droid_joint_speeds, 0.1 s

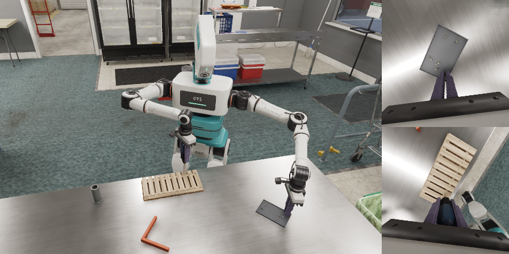R joints 100 15 -96 107 -82 84 131, 365 -1 150, 0 0 -100, -64 -77 0, 30. L joints 80 73 -98 73 -88 73 -76, 445 553 19, 0 0 -100, -97 -24 0, 6. Torso joints 320. Base. Camera 1360 302 1035, -80 -22 -55, -28 96 3

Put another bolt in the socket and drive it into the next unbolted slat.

[0.00, 0.00, 0.00, 0.00, 0.00, 0.00, 0.00, 1.00, 0.00, 0.00, 0.00, 0.00, 0.00, 0.00, 0.00, 1.00, 0.000, 0.000, 0.000, 0.00]
